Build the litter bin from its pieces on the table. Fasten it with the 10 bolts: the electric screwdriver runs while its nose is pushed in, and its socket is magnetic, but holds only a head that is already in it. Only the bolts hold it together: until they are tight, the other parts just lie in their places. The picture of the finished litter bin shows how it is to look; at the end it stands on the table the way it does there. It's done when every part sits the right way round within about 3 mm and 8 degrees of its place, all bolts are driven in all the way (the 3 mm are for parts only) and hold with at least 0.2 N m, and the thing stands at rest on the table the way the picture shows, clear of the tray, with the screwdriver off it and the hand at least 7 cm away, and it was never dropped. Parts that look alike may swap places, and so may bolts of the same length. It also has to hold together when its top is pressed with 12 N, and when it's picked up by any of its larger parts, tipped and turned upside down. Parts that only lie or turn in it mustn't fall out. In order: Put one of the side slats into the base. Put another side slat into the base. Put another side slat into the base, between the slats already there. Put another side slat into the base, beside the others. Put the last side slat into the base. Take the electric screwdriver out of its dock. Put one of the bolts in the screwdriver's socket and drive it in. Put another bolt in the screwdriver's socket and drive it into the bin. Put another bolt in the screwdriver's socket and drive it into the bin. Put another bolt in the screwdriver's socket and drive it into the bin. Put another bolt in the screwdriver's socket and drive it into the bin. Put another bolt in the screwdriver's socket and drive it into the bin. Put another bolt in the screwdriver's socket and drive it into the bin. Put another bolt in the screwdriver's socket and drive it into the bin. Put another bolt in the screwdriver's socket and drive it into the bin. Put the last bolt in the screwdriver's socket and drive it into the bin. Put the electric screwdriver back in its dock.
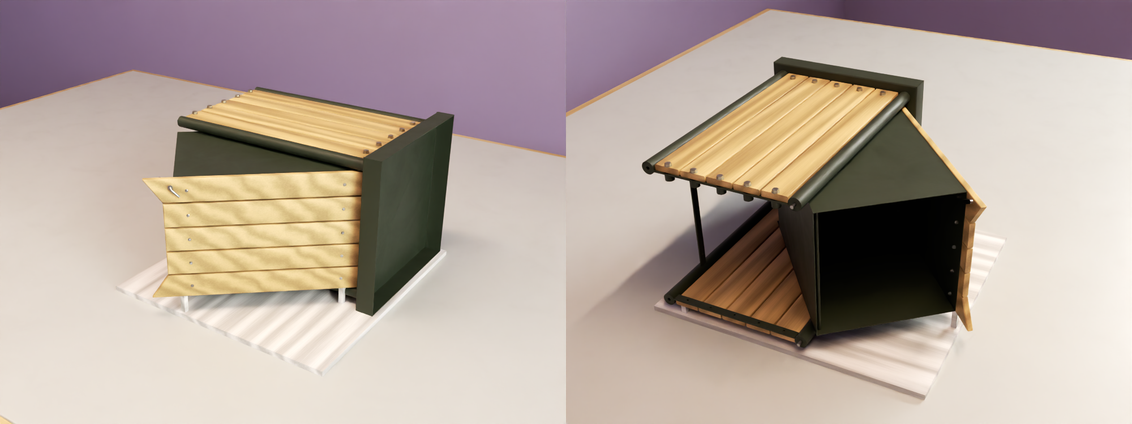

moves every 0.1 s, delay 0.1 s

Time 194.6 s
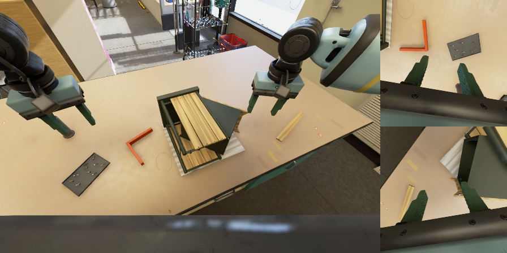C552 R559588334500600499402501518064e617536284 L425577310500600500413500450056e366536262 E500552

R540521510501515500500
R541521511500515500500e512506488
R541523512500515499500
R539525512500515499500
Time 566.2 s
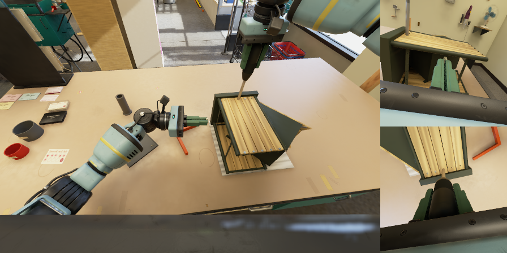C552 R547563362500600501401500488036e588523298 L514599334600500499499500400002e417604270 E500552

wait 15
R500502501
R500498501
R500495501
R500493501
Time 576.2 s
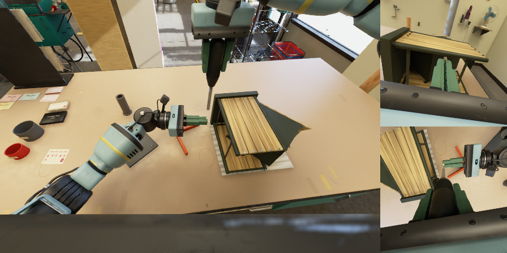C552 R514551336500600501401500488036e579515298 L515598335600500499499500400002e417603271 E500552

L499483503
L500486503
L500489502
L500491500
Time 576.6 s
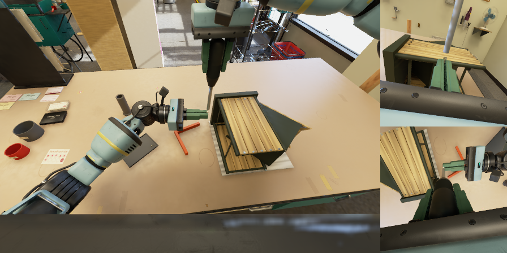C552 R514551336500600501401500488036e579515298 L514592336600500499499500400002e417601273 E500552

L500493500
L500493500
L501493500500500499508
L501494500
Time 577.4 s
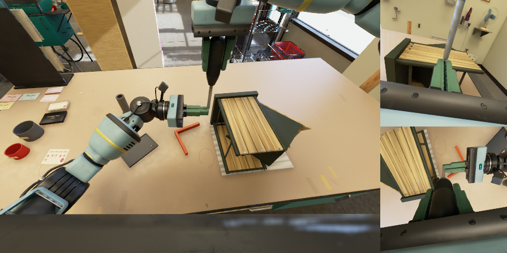C552 R514550336500600501401500488036e579515298 L514588336600501499499500400002e416600274 E500552

hold
R500504500 L500497499
R500503500
hold
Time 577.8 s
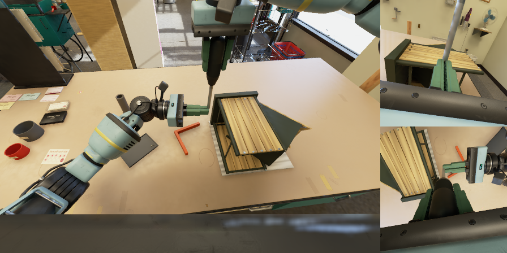C552 R514550336500600501401500488036e579515298 L514588336600501499499500400003e415600274 E500552

L501498500
R500503500500500500500 L501500500
hold
L501501500
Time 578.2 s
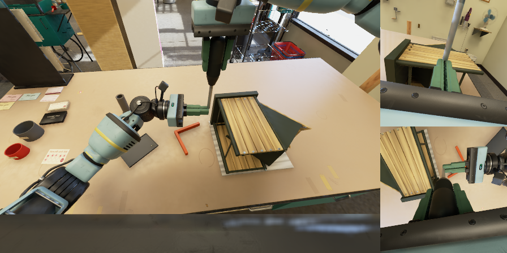C552 R514550336500600501401500488036e579515298 L515588336600500499499500400003e416600274 E500552

L501501500
hold
hold
hold
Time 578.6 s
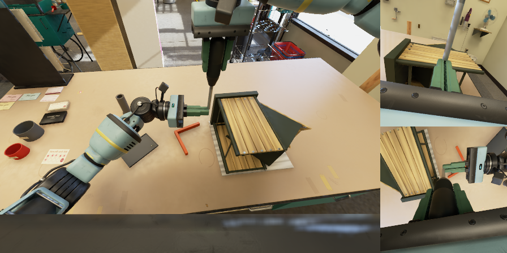C552 R514550336500600501401501488036e579515298 L515589336600500499499500400002e416600274 E500552

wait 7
L500499500500500500514
L500500500500500500508
hold
L500502499
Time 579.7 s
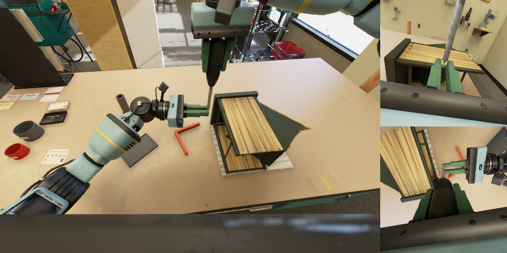C552 R514551336500600501401500488036e579515298 L515588336600500499499500400010e416600274 E500552

L498502500
L493503500
R501498500 L486505501
R504499504 L476509500499500501500
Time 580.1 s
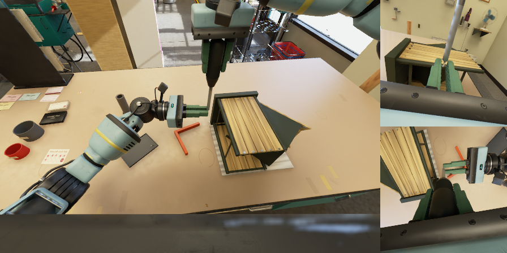C552 R514551336500600501401500488036e579515298 L513589336600500499499500400010e414600273 E500552

R509499509 L469512499495500502500
R519500518e507500498 L473513499483499507500
R529501526 L482512499473498513500e473482506
R536502532e509502499 L488511500469496515500
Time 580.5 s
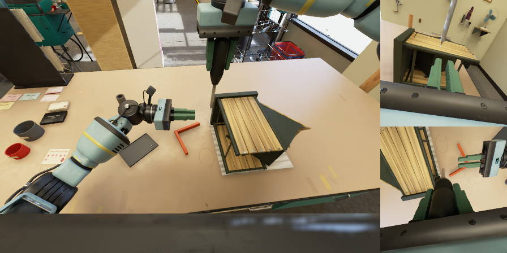C552 R519552341500600501401500488036e581517299 L502595337600505500500488401010e408599271 E500552

R538507534 L489518498467495516500
R535494534 L486505502469493515500
R532505529 L486516499468491516500
R523503522 L487513500469488516500
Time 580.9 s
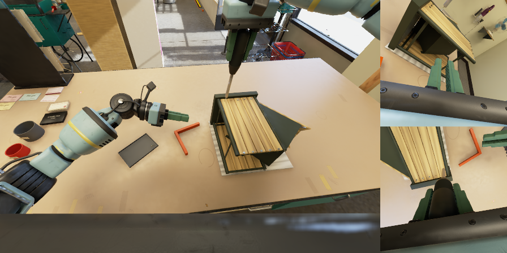C552 R536553356500600501401500488036e583519299 L496600336595530499518440422010e396587276 E500552

R513500513 L487511500470487516500
R505499506 L486511499471485516500
R501498501500500500500 L485512498472483516500
L485513498473482516500
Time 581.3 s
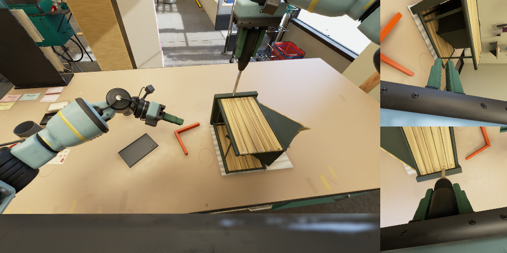C552 R541554362500600501401500488036e582519299 L491604335587550500544422455010e392579278 E500552

R500499500 L485512499473480515500
R500499500 L485511499475478515500
L485511499476477516500
L485511499478476516500
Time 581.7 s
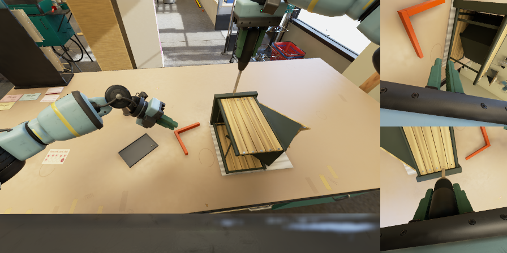C552 R541554362500600501401500488036e582519299 L484610335573568501568427504010e389571281 E500552

L485511499479475515500
L485511499480474515500
L485510500482472516500
L485510499484471516500
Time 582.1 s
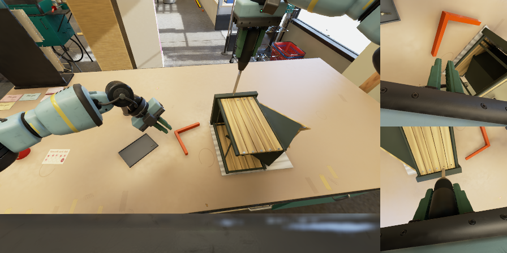C552 R541554362500600501401500488036e582519299 L478614335555583500572453551010e390565284 E500552

L484510498486471515500
L484509499488470515500
L485509500489469516503
L486510500491468516500
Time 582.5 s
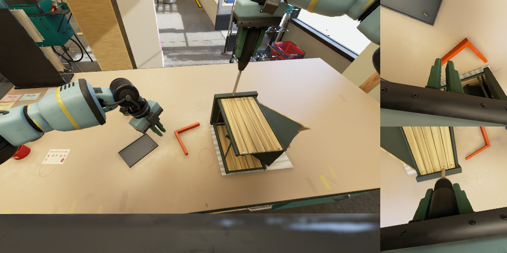C552 R541554362500600501401500488036e582519299 L471619334534594501548482586010e392561287 E500552

L486511499493468515496
L487511499495468515500e510495509
Re500498499 L488512500497469515500
L490519500498477511500e510504505
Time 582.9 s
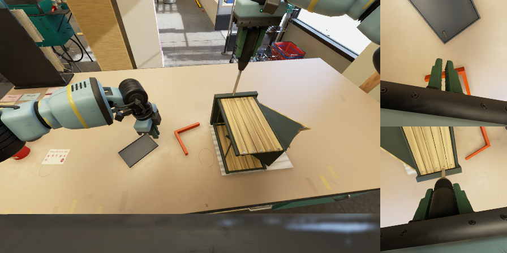C552 R541553361500600501401500488036e582519299 L465623334511599500503499600008e396558290 E500552

Re500497499 L492525501500487506500
L493529497499495503500
L497514503
L498512498
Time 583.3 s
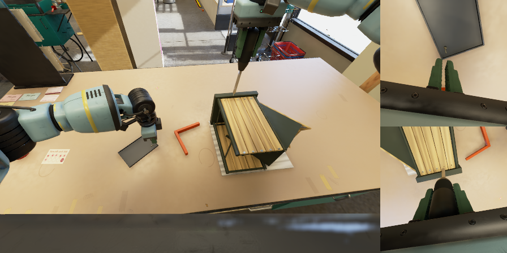C552 R541553361500600501401500488036e582518299 L461632335499600500480500598008e400561291 E500552

hold
hold
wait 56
R500500500 L499501500
R500504500 L496503499
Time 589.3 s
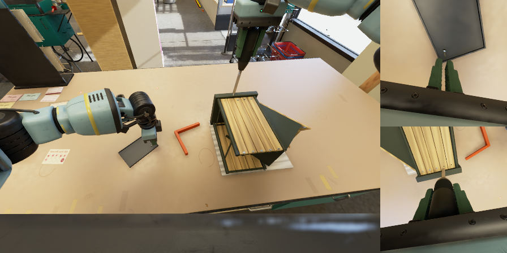C552 R541554362500600501401500488036e582519299 L461636335499600500480500598008e400563291 E500552

R499509500 L492506497500500500503
R499511500 L490508496
R499510499 L490509496
R499508500 L493508496
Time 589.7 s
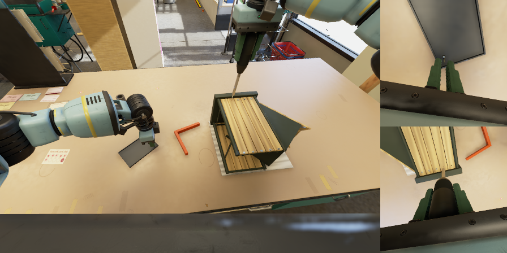C552 R541557362500600501401500488036e583521299 L458638334499600500480500598011e398563289 E500552

R499505501 L495507497
R499503500 L498506499
R499502499 L499505500
R501500499
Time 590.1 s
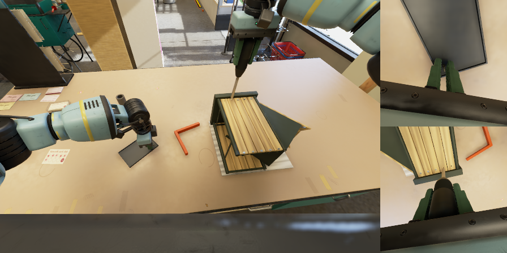C552 R540560362500600501401500488036e583522300 L456641333499600500480500598011e396565288 E500552

R502500499 L500502500500499500496
R502500500
L499502501
R500500502 L496501501
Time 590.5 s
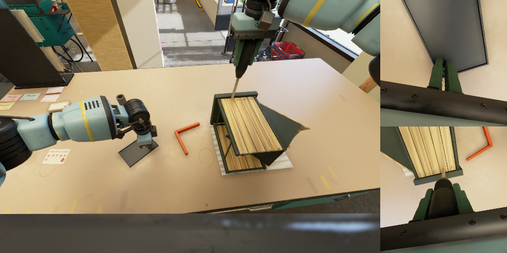C552 R541561362499600501401500488036e584523300 L456641333500600500480500598007e396565288 E500552

R498500502 L493501501
R497499500 L491501501
R498499498 L493500500
R500499498 L493500500
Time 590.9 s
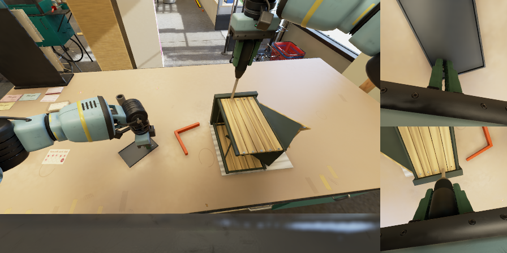C552 R540561362500600500401500488036e583523300 L454641333500600500479500598006e395565287 E500552

R502499498 L494500501
R502500500
R501500501 L499500500500500500505
R499500502
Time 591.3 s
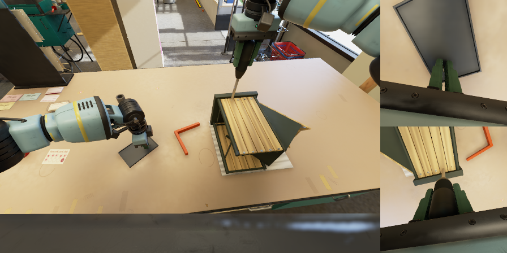C552 R541561361499600501401499488036e585523299 L451641333499600500479500598006e393565286 E500552

L500498500
R498500500 L501495500
L503491501500498500500
R500499499 L508489503500492500500
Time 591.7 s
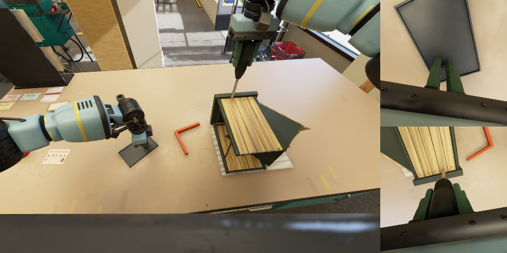C552 R540562362500600500401500488036e583523300 L451640333500600500479500598011e393564286 E500552

L512488505500487500500
L512491505500488500503
L508495503500491500500
L504498501500496500495
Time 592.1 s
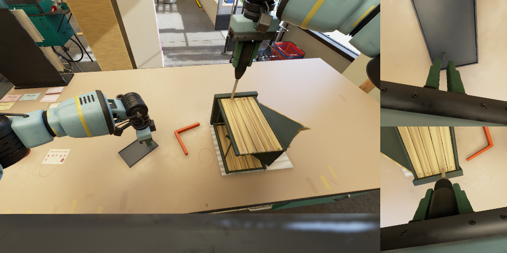C552 R540562362500600501401500488036e584523300 L456636335499600500464500593014e396563289 E500552

hold
hold
R500499500
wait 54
L500501499
R500501500 L498507499500501500500
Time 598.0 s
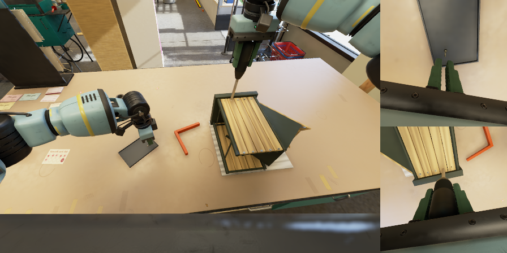C552 R540562362500600501401500488036e584523300 L456635335499600500462500592009e397563289 E500552

R500503500 L497512499500502500500
R500505500 L497513499500502500500
R500506500 L499511499500502500500
L500509499
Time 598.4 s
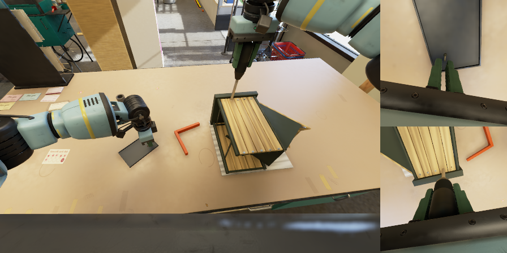C552 R540563362500600501401500488036e584524300 L456640335499600500464500593009e397565288 E500552

L500506499
R500504500
L500501500500500500491
hold
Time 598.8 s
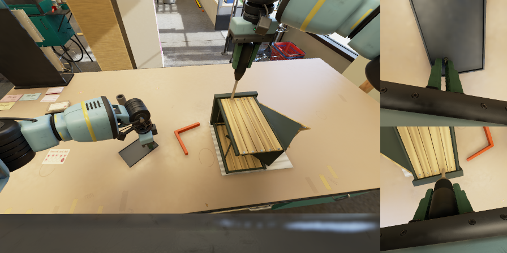C552 R540563362500600501401500488036e584524300 L456642334500600500465500594009e397567288 E500552

R501504501
hold
L500499500
R500504500 L500493500
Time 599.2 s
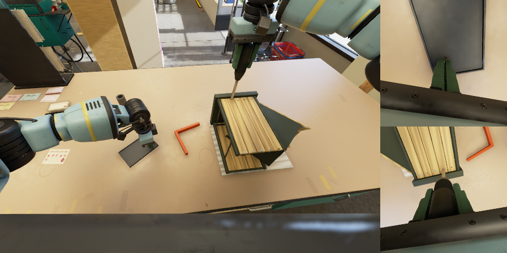C552 R541563362499600501401500488036e584524300 L456642334500600500465500594001e397567288 E500552

L500485501
R500504500 L503476502
L507473501500503499500
L510479501501515493500e493489501
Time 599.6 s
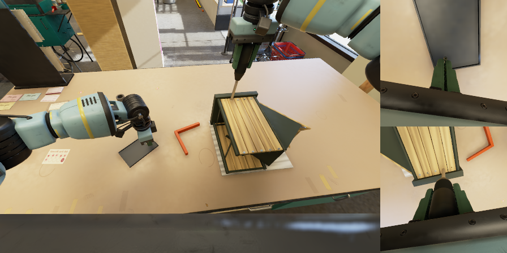C552 R540563362500600501401500488036e584524300 L456636334500600500465500594002e396564288 E500552

R500504500e501499500 L511487501502526488500
L512490501503531486500
R500503500 L514489502505532486500
L516492501506531486500
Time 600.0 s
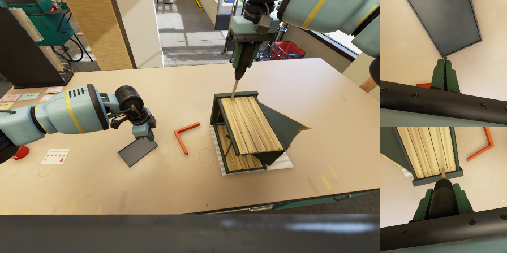C552 R540563361500600501401500488036e584523299 L462627334517599501504499600002e392561287 E500552

R500505500 L518491500508531485500
L517491500510531485500
R500505499 L516491500512530485500
R500505500 L516491500514529485500
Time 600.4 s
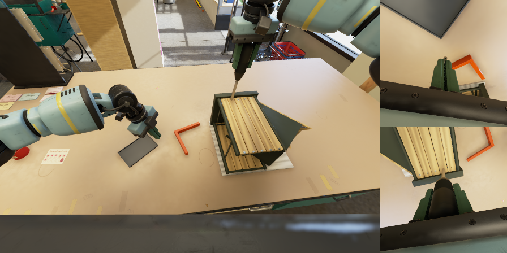C552 R540563361500600501401500488036e584523299 L468624334536593500542484589002e390563285 E500552

L517491499515528486500
L517491500517528486500
R501505500 L517491501518527485500
L517491502520526485500
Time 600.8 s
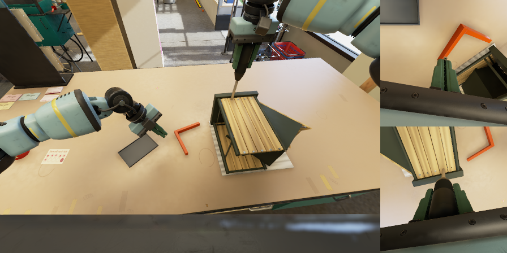C552 R540563361500600501401500488036e585523299 L475620333555583500568455557002e388567282 E500552

L517490501521525485500
R500505501 L516490500522523485500
L516491500524522485500
R500505500 L516491500525521485500
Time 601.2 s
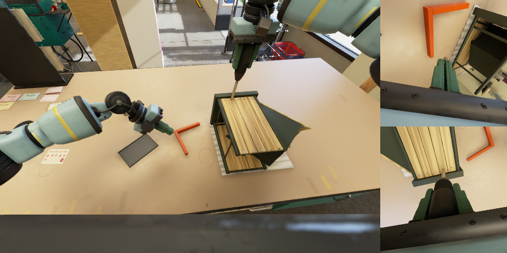C552 R540563361500600501401500488036e584523300 L483615334575566500566425506002e389575279 E500552

L517490501526519485500
L516489501527518485500
L515489501528516485500
L515489501529514485500
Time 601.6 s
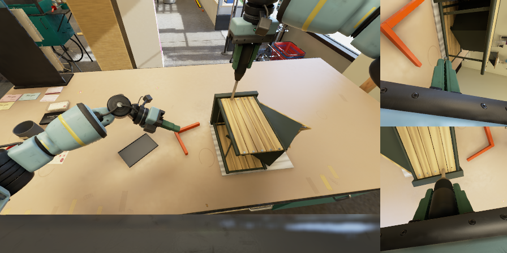C552 R540563361500600501401500488036e585523299 L489611334586551499547420463002e391581276 E500552

L515489500530513485500
L515490500530512486500
L515490500531510486500
R501505500 L515490499532508485500
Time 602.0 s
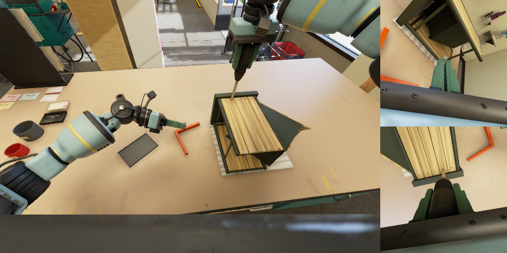C552 R540563361500600501401500488036e585523299 L496606334596528499516442420002e399593272 E500552

L515491499532506485500
L516491499532504485500
L518491500529503486500
R500505500 L524492500520501491500
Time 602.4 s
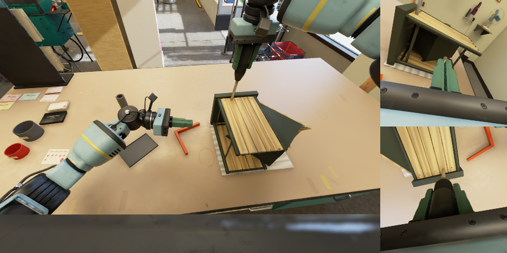C552 R541563361500600501401500488036e585523299 L502602334600509499501479402002e406600269 E500552

L528493500511500495500
R500505500 L524496500505500498500
L516498500
L507500500
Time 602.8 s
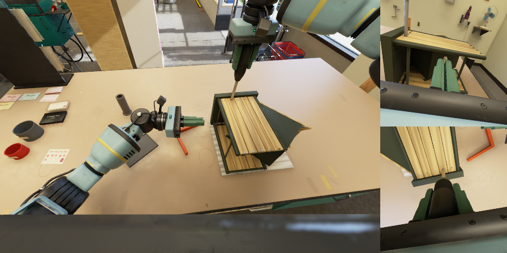C552 R540564361500600501401500487036e585523299 L513600334600500499499500400002e417604270 E500552

L502500500
R500505500
hold
hold
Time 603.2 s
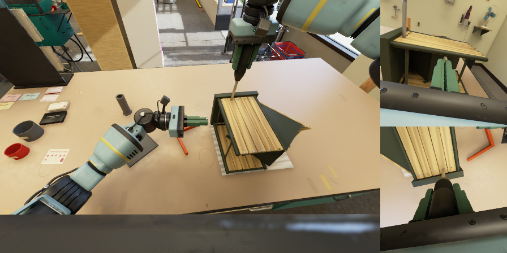C552 R540564361500600501401500488036e585523299 L515599334600500499499500400002e417604270 E500552

R500505501
hold
hold
hold
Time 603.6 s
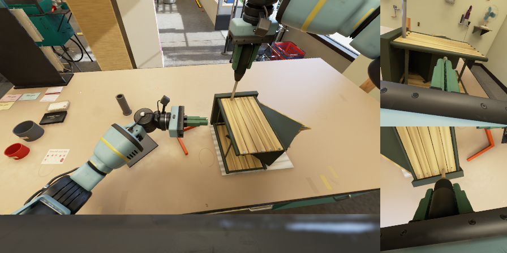C552 R540564361500600501401500488036e584523300 L515599334600500499499500400002e417604270 E500552

hold
hold
hold
hold
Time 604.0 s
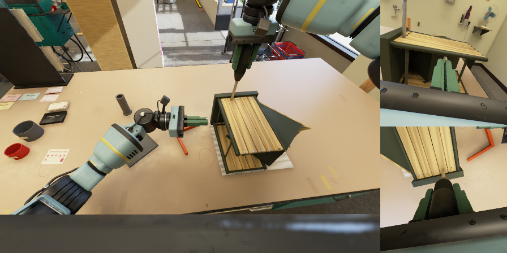C552 R540564361500600501401500488036e584523300 L515599334600500499499500400002e417604270 E500552

hold
hold
hold
hold
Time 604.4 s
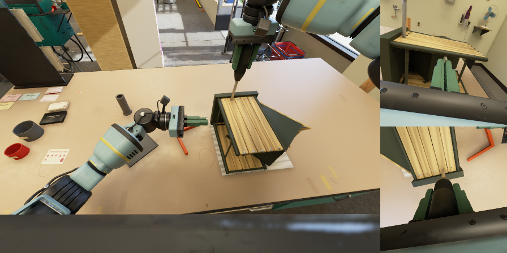C552 R540564361500600501401500488036e584523300 L515599334600500499499500400002e417604270 E500552

hold
hold
hold
R500504500
